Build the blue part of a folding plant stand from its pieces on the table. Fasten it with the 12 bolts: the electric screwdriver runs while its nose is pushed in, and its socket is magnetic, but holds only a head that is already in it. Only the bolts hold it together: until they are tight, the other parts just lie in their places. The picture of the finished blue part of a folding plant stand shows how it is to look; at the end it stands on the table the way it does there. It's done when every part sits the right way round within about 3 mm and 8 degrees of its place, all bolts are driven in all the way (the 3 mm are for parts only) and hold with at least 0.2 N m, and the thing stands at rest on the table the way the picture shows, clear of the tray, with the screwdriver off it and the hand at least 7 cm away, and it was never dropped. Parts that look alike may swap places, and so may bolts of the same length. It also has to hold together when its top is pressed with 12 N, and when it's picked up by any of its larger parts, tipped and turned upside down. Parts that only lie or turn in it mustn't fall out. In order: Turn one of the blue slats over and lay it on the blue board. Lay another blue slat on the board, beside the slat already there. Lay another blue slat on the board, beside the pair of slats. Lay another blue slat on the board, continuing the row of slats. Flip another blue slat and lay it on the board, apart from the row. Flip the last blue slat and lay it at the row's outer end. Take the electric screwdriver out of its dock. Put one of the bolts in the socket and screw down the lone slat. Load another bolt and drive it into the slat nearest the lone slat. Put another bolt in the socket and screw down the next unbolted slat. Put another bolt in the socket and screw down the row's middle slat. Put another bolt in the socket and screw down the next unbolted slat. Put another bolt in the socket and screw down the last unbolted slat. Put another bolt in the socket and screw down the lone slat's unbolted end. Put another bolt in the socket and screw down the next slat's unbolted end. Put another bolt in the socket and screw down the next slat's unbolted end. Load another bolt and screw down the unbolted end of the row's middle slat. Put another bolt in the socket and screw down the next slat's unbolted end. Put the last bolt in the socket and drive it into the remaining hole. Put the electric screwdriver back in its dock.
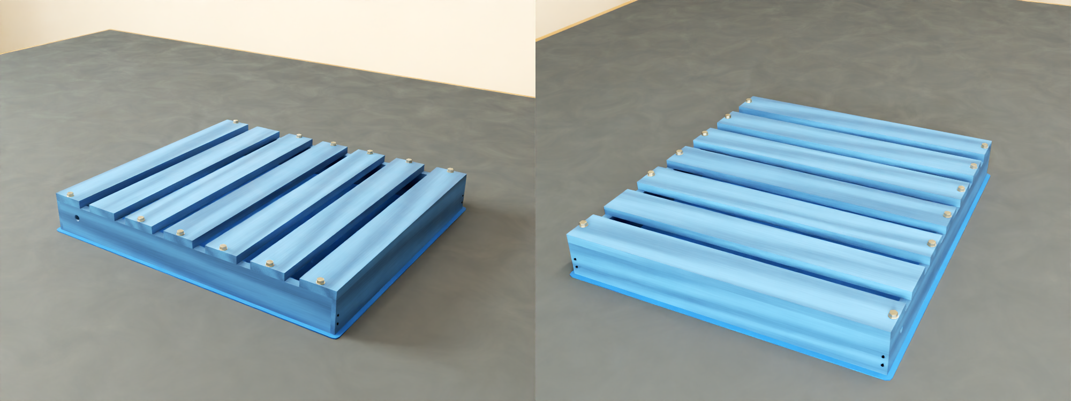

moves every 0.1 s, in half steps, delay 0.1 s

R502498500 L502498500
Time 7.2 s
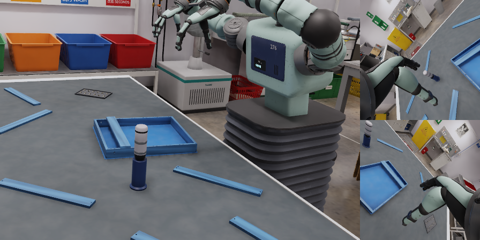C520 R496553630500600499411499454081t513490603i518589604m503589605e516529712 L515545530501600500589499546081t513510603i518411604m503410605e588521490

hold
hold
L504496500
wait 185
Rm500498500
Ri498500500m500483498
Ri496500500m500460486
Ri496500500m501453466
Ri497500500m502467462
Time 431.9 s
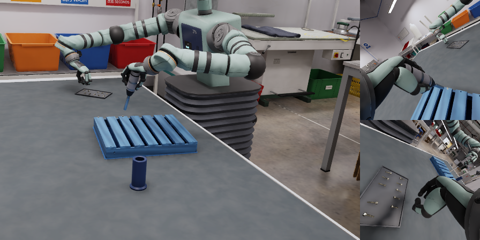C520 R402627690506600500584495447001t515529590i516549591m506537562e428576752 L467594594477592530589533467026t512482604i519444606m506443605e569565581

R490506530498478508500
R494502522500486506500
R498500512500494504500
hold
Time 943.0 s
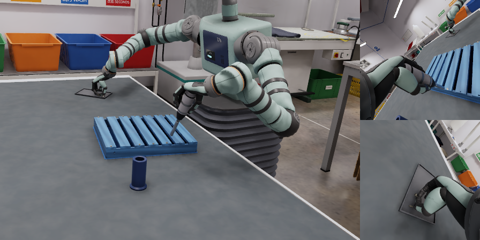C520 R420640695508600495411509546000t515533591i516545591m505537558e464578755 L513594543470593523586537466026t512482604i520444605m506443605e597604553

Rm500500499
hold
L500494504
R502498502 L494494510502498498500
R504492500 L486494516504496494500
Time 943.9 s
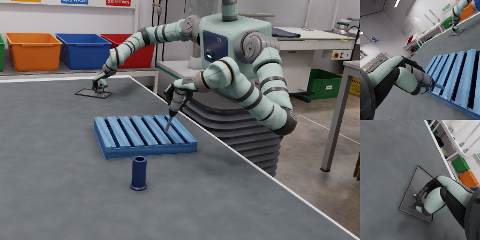C520 R421636693509599491411512544000t515534591i516545592m505537557e464576756 L503594553480594529593527477026t513482604i520444605m506443605e591601550

R522482468474492500500 L438494560516480476500
R526488460470490498500 L436494562516482476500e436480480
R526490458466490498500 L436494562516482478500
R528492456464490498500 L436496562516480478500
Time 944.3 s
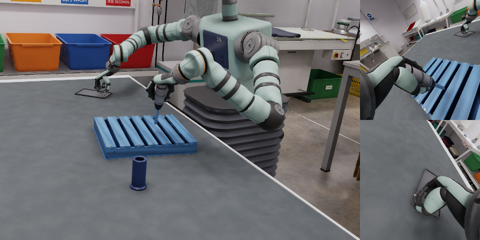C520 R426633684511595470408521534000t515534591i516545592m505537557e466576759 L489594566493592538599510493026t513482604i520444605m506443605e578596545

R528490454464490498500 L438494562516480476500e422480495
R528490454464490498500 L438494562518480476500
R530492454464490500500 L438496562516480478500
R530492454464490500500 L438496560516480476500t504475492
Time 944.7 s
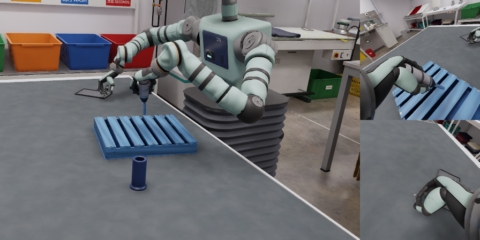C520 R432632673515584448407530520000t515534591i516545592m505537557e470579762 L475594580503587549599491508026t513482604i520444605m506443605e560591545

R530492454464488498500 L440494560516480476500e416482521
R528492454466488498500 L440494562516482478500
R526494458468492498500 L440498562516482478500t503475492
R524494464472494500500 L440504562516480476500
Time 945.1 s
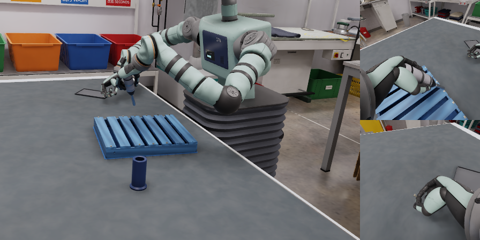C520 R438630662521568430406534505000t515534591i516545592m505537557e474586763 L461594594512579561594471519026t513482604i520444605m506444605e543586550

R518494474480494500500 L440514562516480476500
R512494484488496500500 L440520562516480478500
R508496492494498500500 L440526562516480478500e436500560
L440530560516480476500
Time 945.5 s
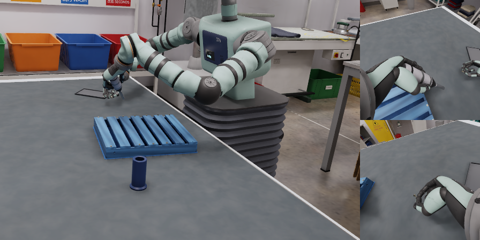C520 R441629658524560424406534498000t515534591i516544592m505537557e475589762 L447599607516567572583451528026t513482604i520444605m506443605e528584560

L442532560516480476500t502475492
L448532560514482480500
L460528556512486484500
R502496500 L472524548508488488500
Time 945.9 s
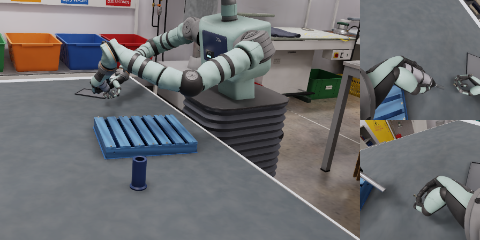C520 R441630658524560424406535498000t515534591i516544592m505537557e475589762 L435606620517556581569435530026t513482604i520444605m506443605e517582574

L488520540504492494500
L500514530
L506506520
L506502512
